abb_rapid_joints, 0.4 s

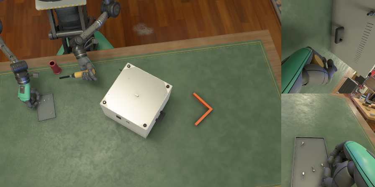R joints 30 36 -36 99 16 -64 70, 573 -185 16, 13 28 -95, 91 -42 0, 4, tips 17 33 106, 18 61 108, 6 43 74, -10 40 66, -21 38 59. L joints 10 13 -34 114 142 66 31, 548 127 132, 99 -2 17, -16 -36 92, 0, tips 36 -63 103, 20 -36 70, 5 -34 70, -9 -33 63, -22 -32 60. Torso joints 244. Base. Camera 1095 311 1296, -36 5 -93, 14 99 0
T_ROB_R: MoveAbsJ [29.9,35.6,-35.9,98.5,16.2,-64.1,69.6], vmax, fine, tool0;
T_ROB_R: g_MoveTo 3.6;
T_ROB_R: Set_thumb [17.3,33.4,106.5];
T_ROB_R: Set_index [18.2,60.6,107.8];
T_ROB_R: Set_middle [6.4,43.4,74.3];
T_ROB_R: Set_ring [-9.8,40.5,66.2];
T_ROB_R: Set_little [-21.5,38.5,59.0];
T_ROB_L: MoveAbsJ [10.2,13.4,-34.3,113.7,142.0,66.3,31.3], vmax, fine, tool0;
T_ROB_L: g_MoveTo 0.0;
T_ROB_L: Set_thumb [35.9,-63.1,102.5];
T_ROB_L: Set_index [19.7,-35.6,70.2];
T_ROB_L: Set_middle [5.4,-34.4,69.5];
T_ROB_L: Set_ring [-9.1,-32.9,62.7];
T_ROB_L: Set_little [-21.8,-31.7,59.5];
Set_torso [244.1];
Set_base [0.0,0.0,0.0];

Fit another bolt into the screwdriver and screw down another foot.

T_ROB_R: MoveAbsJ [30.1,33.7,-36.9,96.1,14.4,-62.7,70.0], vmax, fine, tool0;
T_ROB_R: g_MoveTo 3.7;
T_ROB_R: Set_thumb [18.0,33.3,106.5];
T_ROB_R: Set_index [17.7,60.2,107.6];
T_ROB_R: Set_middle [6.3,43.4,74.4];
T_ROB_R: Set_ring [-9.8,40.5,66.3];
T_ROB_R: Set_little [-21.3,38.5,59.1];
T_ROB_L: MoveAbsJ [10.2,13.4,-34.1,113.9,142.5,66.6,31.0], vmax, fine, tool0;
T_ROB_L: Set_thumb [34.6,-65.2,101.5];
T_ROB_L: Set_index [20.7,-43.6,57.2];
T_ROB_L: Set_middle [4.9,-44.4,60.5];
T_ROB_L: Set_ring [-9.7,-41.9,54.6];
T_ROB_L: Set_little [-22.0,-40.7,48.5];
Set_base [0.0,-0.2,0.0];
